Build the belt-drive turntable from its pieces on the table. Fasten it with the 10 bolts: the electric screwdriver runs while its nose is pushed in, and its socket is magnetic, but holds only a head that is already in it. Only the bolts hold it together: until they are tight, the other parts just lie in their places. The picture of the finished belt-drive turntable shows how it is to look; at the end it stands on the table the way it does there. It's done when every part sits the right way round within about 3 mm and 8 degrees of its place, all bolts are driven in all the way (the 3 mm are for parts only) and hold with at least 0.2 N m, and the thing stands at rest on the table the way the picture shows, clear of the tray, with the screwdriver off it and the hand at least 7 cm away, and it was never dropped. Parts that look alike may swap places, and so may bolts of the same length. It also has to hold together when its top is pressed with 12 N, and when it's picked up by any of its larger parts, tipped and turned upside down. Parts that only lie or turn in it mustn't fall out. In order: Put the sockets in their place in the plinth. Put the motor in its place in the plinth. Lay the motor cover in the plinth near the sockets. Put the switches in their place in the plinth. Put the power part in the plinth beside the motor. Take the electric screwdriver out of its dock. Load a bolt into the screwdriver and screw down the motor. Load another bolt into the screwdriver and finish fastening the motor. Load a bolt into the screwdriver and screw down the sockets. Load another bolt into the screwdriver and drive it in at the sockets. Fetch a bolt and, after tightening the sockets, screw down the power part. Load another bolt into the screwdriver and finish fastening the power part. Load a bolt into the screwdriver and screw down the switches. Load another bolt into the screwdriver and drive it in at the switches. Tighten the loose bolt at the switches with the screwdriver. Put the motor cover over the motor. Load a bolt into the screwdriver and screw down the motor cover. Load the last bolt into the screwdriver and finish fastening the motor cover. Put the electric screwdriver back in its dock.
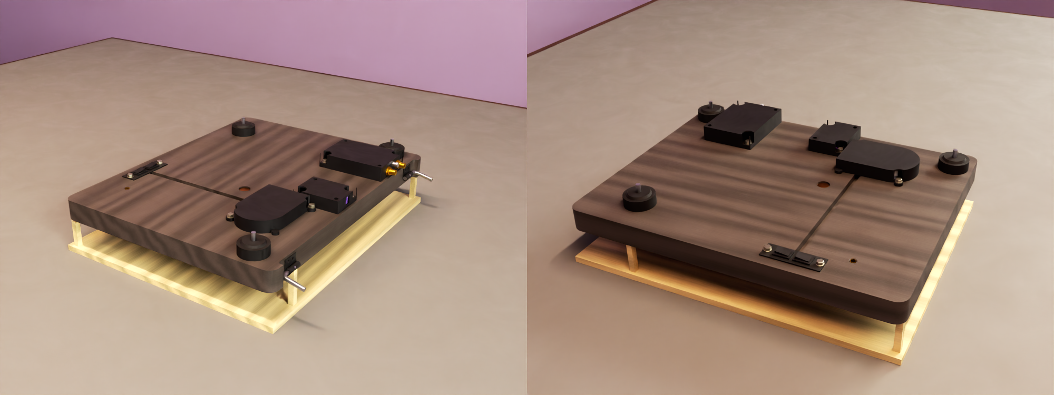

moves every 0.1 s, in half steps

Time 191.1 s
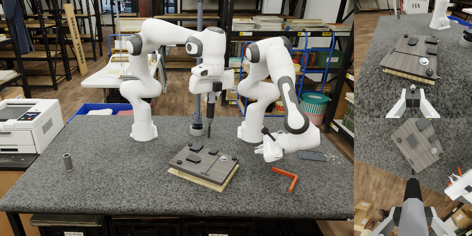C526 R541606515500600500592500540032e459561606 L595676524411540522524499597002e616566588

R594504494 L429484481503466522500
R584506494 L427480481501466522500
R564508495 L429480481499466522500
R540510496 L431484481499466522500
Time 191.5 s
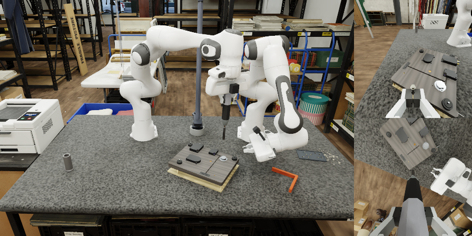C526 R556608514500600500592500540032e467568594 L579672520403525501501500600002e615564591

R518506497 L431484481499466522500
L427484479497468520500e479496513
R500496502 L425482480497472516500
L429484481497478512500
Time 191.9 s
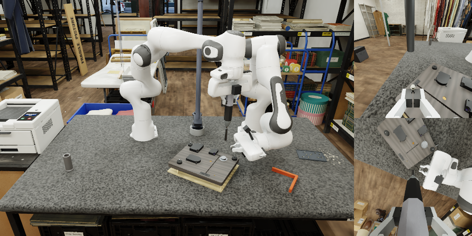C526 R558609514501600500592500540032e468569593 L564668516402512481481500598002e611564594

L445490487498486508500
Re496502494 L462494492
L484498495
L496500498498498500500
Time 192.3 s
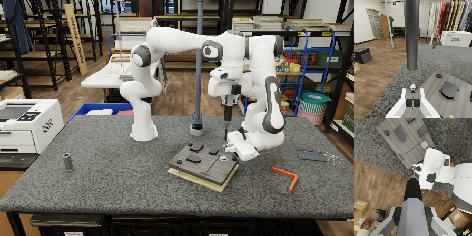C526 R557609514501600500592500540032e468569593 L557667515403509477477500597002e609564594

hold
hold
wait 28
R500498500
R500508498
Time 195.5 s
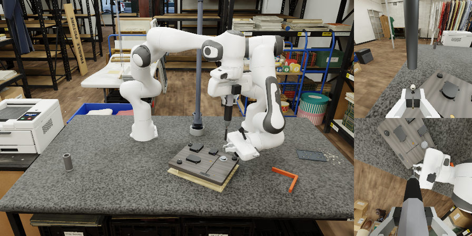C526 R557609514501600500592500540032e468569593 L557667515403509477477500597002e609564594

R500516498
R500520500
R500516502
R500512500
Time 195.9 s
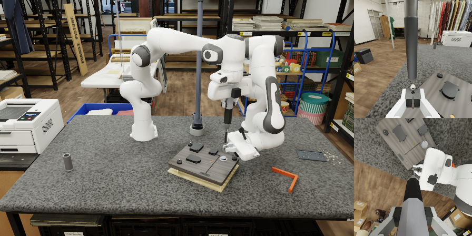C526 R558613514501600500592499540032e467569593 L557667515403509477477500597002e609564594

R500510500
R500508500
R500504502
R500500500
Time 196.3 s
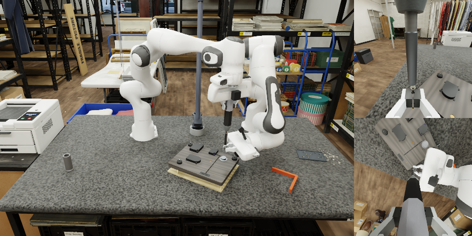C526 R558615514501600500592500540032e467569593 L557667515403509477477500597002e609564594

R502502500
R502506500
R500510500
R500512500
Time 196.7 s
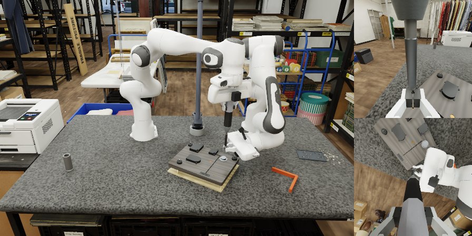C526 R558616514501600500592500540032e467569593 L557667515403509477477500597002e609564594

R500512500
R500514500
R500514500
hold
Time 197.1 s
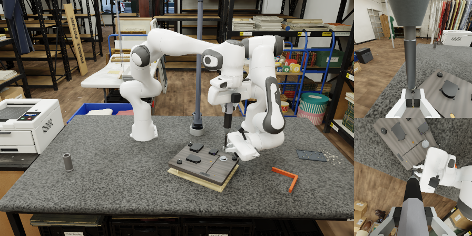C526 R558618514500600499592500540032e467569593 L557668515403510477477500597002e609564594

hold
hold
hold
R500498500 L500496500
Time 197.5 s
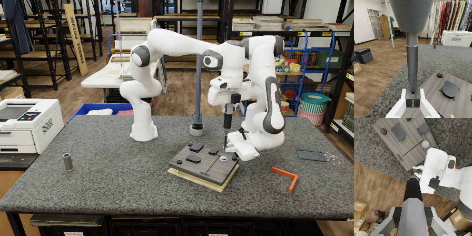C526 R558618514501600500592500540032e467569592 L557667515403509477477500597002e609564594

R500492502
R500492502
hold
hold
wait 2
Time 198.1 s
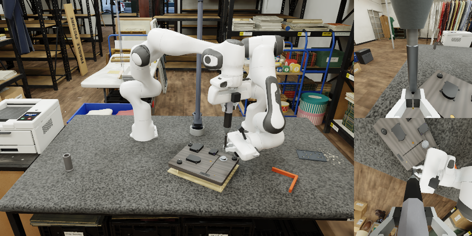C526 R558617514501600499592500540032e467569593 L557667514403509477477500597002e609564594

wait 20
L500500500500500500515
L500500500500500500511
hold
hold
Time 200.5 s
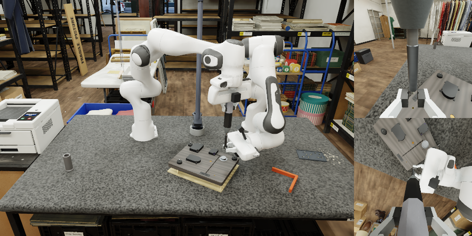C526 R558617514501600500592500540032e467569593 L557667515403509477477500597013e609564594

hold
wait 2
R502488500
R502472502
R509468526 L512500503
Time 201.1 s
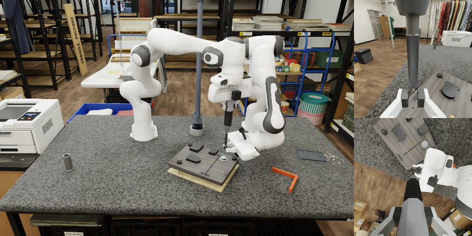C526 R558614514501600500592499540032e467569593 L557667515403509477477500597013e609564594

R521480559 L532500508
R532500589 L563504515
R531518597 L583508522
R527534595 L595514526
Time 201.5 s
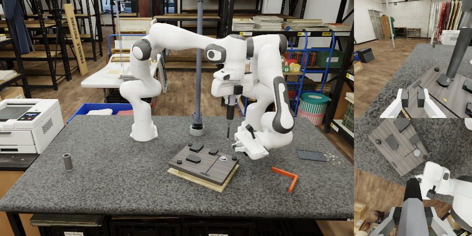C526 R564616532501600499592499540032e466564602 L571668518403509476476500597013e613563595

R524548587 L599518523
R523566571 L601522521
R521580553 L599522519
R513586531 L597522517e513516469
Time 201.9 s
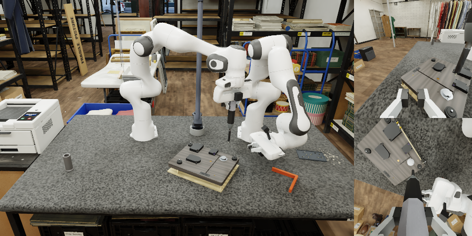C526 R568631546501600499592500540032e466561608 L592672523403509476476500597013e619564591

R507586516500500500500 L599522517
R502574504 L601522521
R500554502 L603522523
R500530500 L601522523502500498500
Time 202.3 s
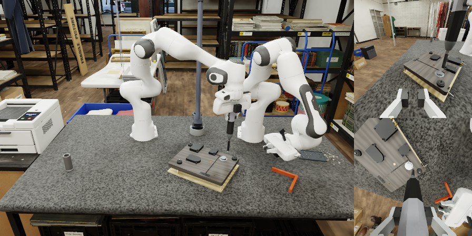C526 R569645547501600499592500540032e467563605 L613677527403510476476500597013e623568584

L599522519502500494500
L591520514503500484500e515512483
L583520510507500472500
L574518508508500466500
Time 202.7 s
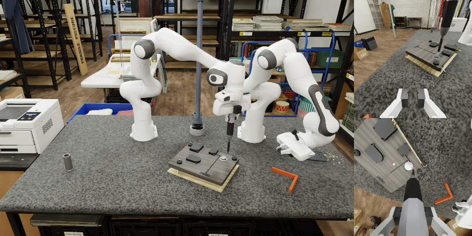C526 R569646547501600499592500540032e467563604 L631681531406524476476500597013e627570581

L570520509508500464500
L569522511508500462500
L569520513508500462500
L569520517510500461500e493486522
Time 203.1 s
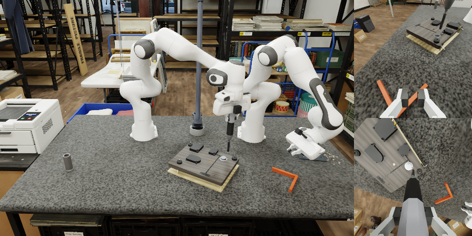C526 R569646547501600499592500540032e467563604 L646685533415549478475500597013e628567586

L571520519510498461500
L569522523510498461500
L567522527510500459500
L562522531508500460500e489488523
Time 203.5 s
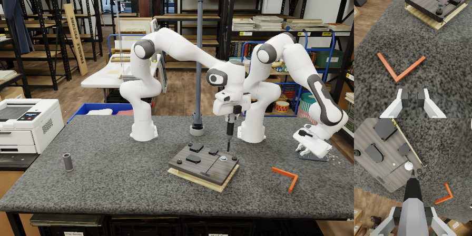C526 R569646547501600499592500540032e467563604 L660689539432571482475500597013e627564590

L560520537508500462500
L556520543510500461500
L554518545510498461500
L548518550510498461500e485490523
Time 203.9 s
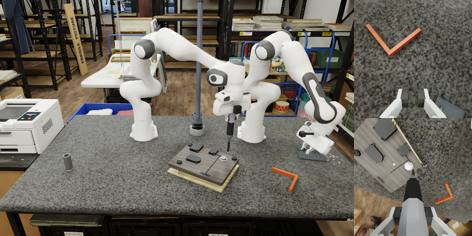C526 R569646547501600499592500540032e467563604 L672693548453587486473501596013e625562595

L545520554510500461500
L541522556510500459500
L537520560510498459500
L535524562512498461500
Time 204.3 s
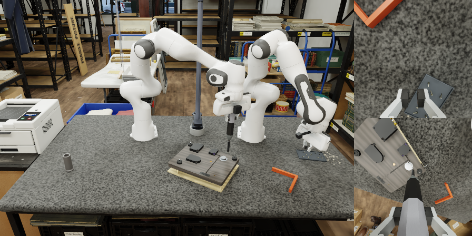C526 R569646547501600499592500540032e467563604 L680697560478597492473501596013e621561598

L537530562512500461500
L535540558510500465500
L528552551507500474500e509530441
L518554533505500486500
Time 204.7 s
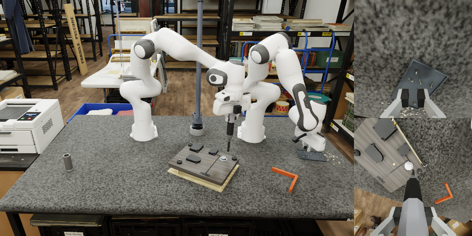C526 R569646547501600499592500540032e467563604 L687706572499600498473501596013e619564590

L507546516
L502528502
L500512500
hold
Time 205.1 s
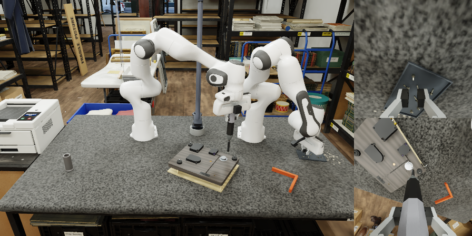C526 R569646547501600499592500540032e467563604 L687711572500600499473501596013e621570582

hold
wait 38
R500502500 L500504500500500500496
R498510498 L502514502500498498500
R498520498 L502522502500496500500
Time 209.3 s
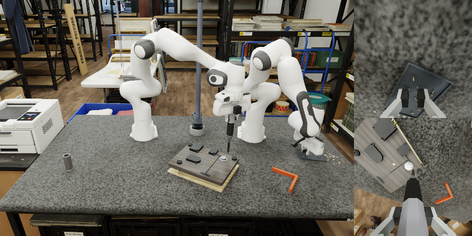C526 R569647547501600499592500540032e468563604 L687712573500600499472501596013e621571580

R498522498 L500522502500498500505
R500518500 L500520502
R500512500 L500518500
R500510500 L500516498
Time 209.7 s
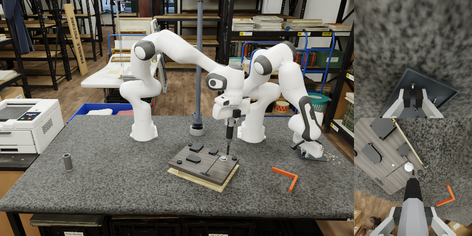C526 R569651547501600499592500540032e468564603 L687717573500600499472501596008e622575575

R500508498
R500508500 L502504500
R498506502 L502502500
R498504502
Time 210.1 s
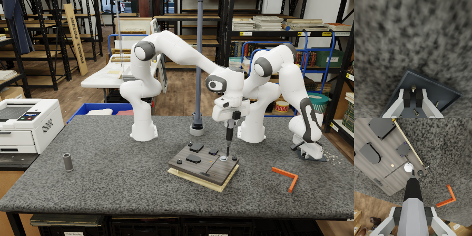C526 R569653547501600499592500540032e468564602 L688718573500600499472501596008e622576574

R498502498 L500502498
L500504500
R500500500
hold
L500504500500500500497
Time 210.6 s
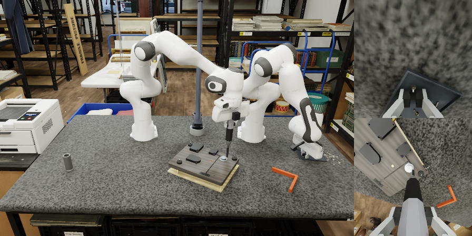C526 R568654547501600499592500540032e468565602 L688718573500600499472501596008e622576574

R502498500
hold
L500504498
R500498500 L500504496500500500497
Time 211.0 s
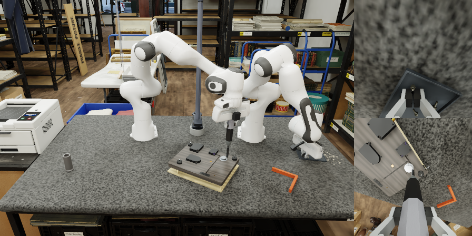C526 R569654547501600499592500540032e468565602 L687718573500600500471500596002e622576574

hold
hold
R498500500 L500504498500500500504
hold
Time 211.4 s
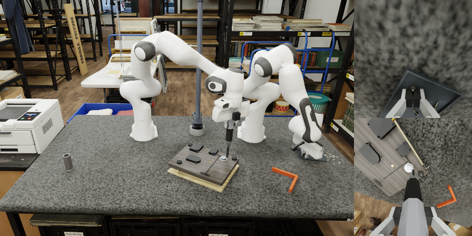C526 R568655547501600499592500540032e468565602 L688718573500600500471500596002e622576574

R500500500
hold
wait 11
R500498500
R500500500
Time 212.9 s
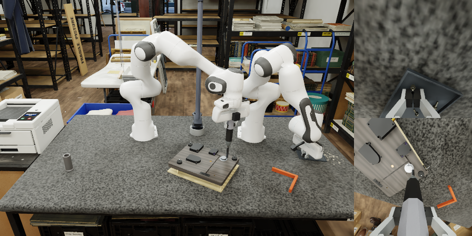C526 R568655547501600499592500540032e468565601 L688718573500600500471500596002e622576574

R500502500
R500502500
R500502500
hold
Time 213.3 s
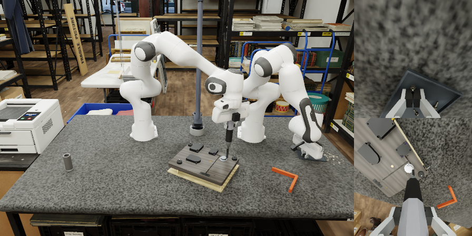C526 R568656547501600499592500540032e468565601 L688718573500600500471500596002e622576574

hold
R500498500
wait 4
R502498500
hold
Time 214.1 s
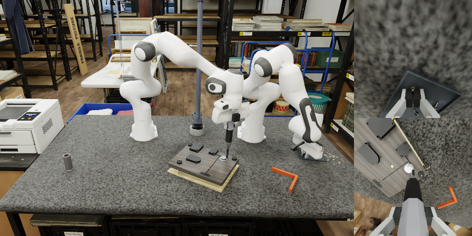C526 R568656547501600499592500540032e469565601 L688718573500600500471500596002e622576574

hold
R502496500
hold
hold
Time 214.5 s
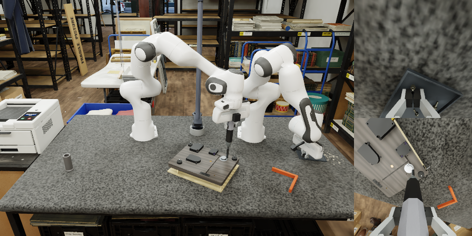C526 R569656547500600499592500540032e469565601 L688718573500600500471500596002e622576574

R500498500
hold
R498500498
R496502496
hold
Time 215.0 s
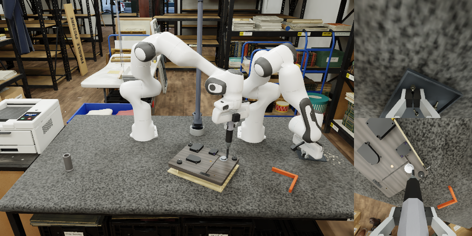C526 R568656546501600500592499540032e469565601 L688718573500600500471500596002e622576574

hold
R498500500
hold
hold
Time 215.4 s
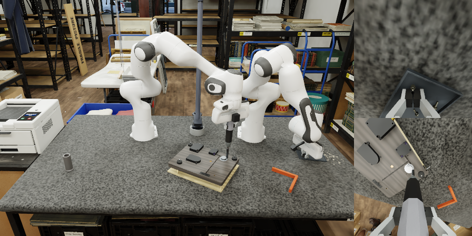C526 R568656546501600500592499540032e468565601 L688718573500600500471500596002e622576574

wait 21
R502500500 L500494500
R502502500 L500476500
R502504502 L496454490498500502500
R500508502 L487436473496500506500
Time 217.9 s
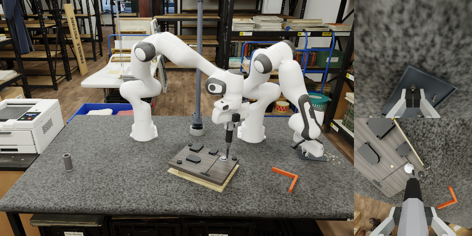C526 R568656546501600500592499540032e469565601 L687713572500600499471501596002e622571579

R500508502 L474434449495500514500e492446582
R500508502 L463444432493502524500
R500508500e498504490 L458458420492502532500
R500508500 L456466412490502537500
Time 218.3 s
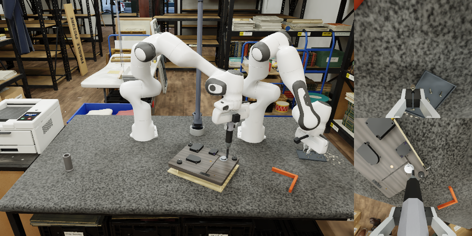C526 R568657547500600499592500540032e469565600 L681702559484599495472501596002e621562593

R498508500 L448468414490502537500
R498508500 L438466423488502537500
L427466433488502539500
R500506500 L419468440488502539500
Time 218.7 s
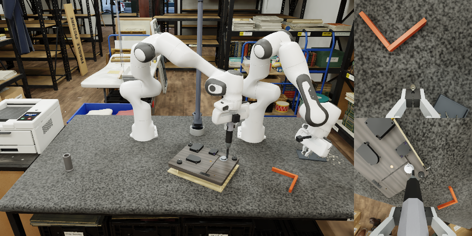C526 R568657547501600499592500540032e468566600 L670696544463592489473500596002e625561596

L413468446490500539500
L410466456490500539500
L406464464488502539500
R498508502 L404462470488502539500
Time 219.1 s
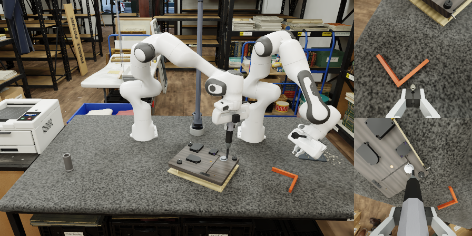C526 R568657547501600500592500540032e468566600 L649688533437576483474500596002e627560599

L403462475490502539500
L403464477490500539500
R500506500 L401466477490500539500
L399468479490502539500e481506485
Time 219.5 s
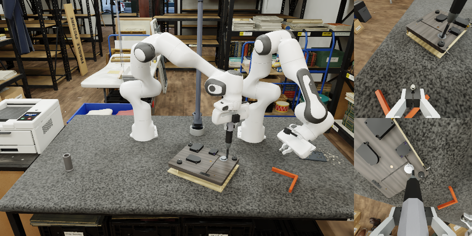C526 R568657547501600499592499540032e468565600 L629681528419555479474500597002e627559601

L401470481490502539500
R500508502 L403470481490500539500
L405468480490500539500
L405466480490500539500
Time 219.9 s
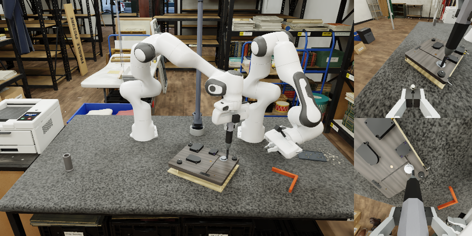C526 R568658547501600499592500540032e468566600 L608674524408531477476500597002e623561597

L409468482492500534500
L415472488493500526500
L430478491495500518500
R500506502 L448486494
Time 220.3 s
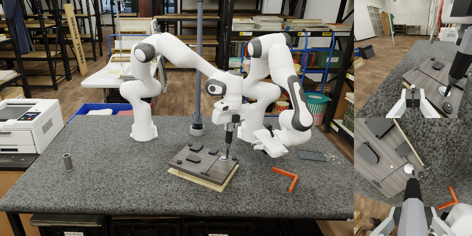C526 R568658547501600499592500540032e468566600 L591668522403511477477500597002e619562595

L470494497
L486498499
hold
R500506502
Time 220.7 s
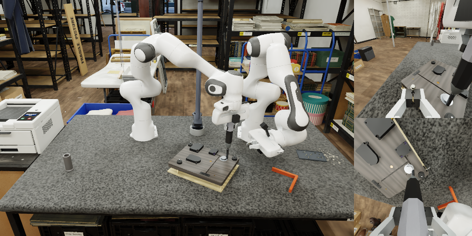C526 R568658547501600499592500540032e468566600 L587667521403510477477500597002e618562596

hold
R500508500
hold
hold
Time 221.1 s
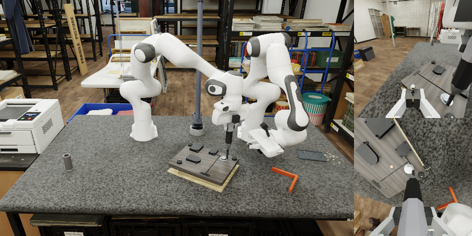C526 R568658547501600499591500541032e468566599 L587667521403510477477500597002e618562596

hold
hold
hold
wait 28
R500494502
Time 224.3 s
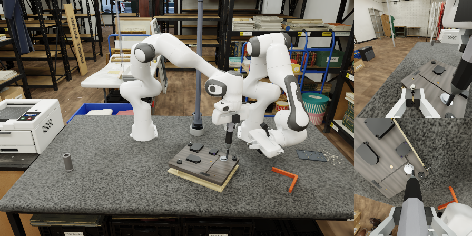C526 R568658547501600499592500540032e468566599 L587667521403510477477500597002e618562596

R500480502
R502454502
R502426498
R502404498
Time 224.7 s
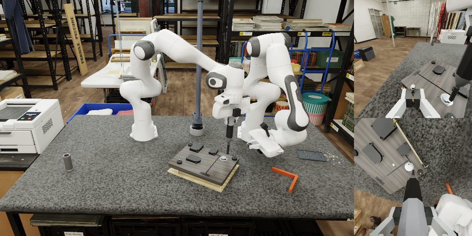C526 R569647547501600499592500540032e467564603 L587667521403510477477500597002e618562596

R500400498
R498396496
R496396490
R493398482
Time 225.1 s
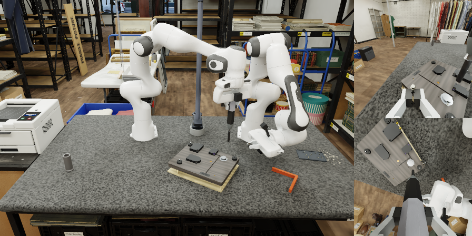C526 R568627545501600499592500540032e466561608 L587667521403510477477500597002e618562596

R491400474
R486410459 L486500497
R479422443 L464498492
R474446425500500500500 L435500485
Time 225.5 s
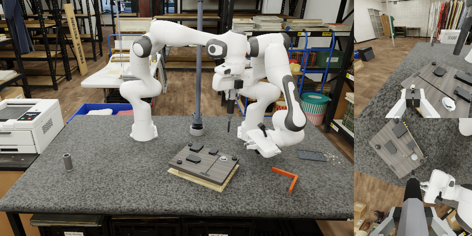C526 R564609536501600499592500540032e466562606 L582667520403510477477500597002e617562596

R474468413 L417500478e462506498
R474488411 L409502478
R474496415 L411500480
R481500435 L427502485
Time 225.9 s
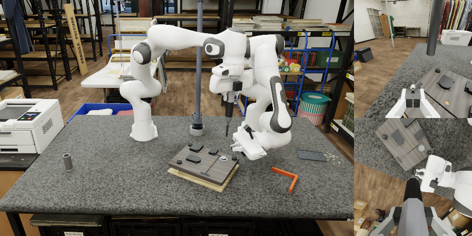C526 R559607518501600499592500540032e467567596 L564667516403510477477500597002e610563595

R486504455 L445502489
R495504476 L472502493
L488500497
R500498500
